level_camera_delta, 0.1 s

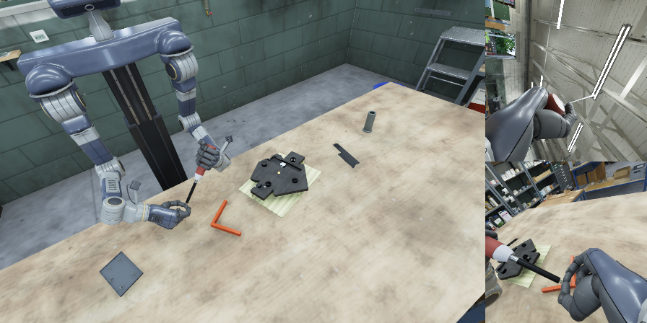R -288 674 507, 46 53 71, 78 15 -61, 0, tips 18 39 106, 20 51 108, 7 45 62, -10 43 56, -22 42 51. L -222 473 604, -59 -78 -20, -59 26 76, 0, tips 36 -63 102, 20 -35 72, 6 -34 71, -9 -31 65, -22 -30 63. Base. Camera 829, -8 68 73, 99 12 0

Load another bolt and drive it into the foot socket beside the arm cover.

R500500500500500500500t500504497i500496498m500499501r500500500l500500500 L500499500500500500501t498498499i501491484m499488488r498487488l500491485 B500500500
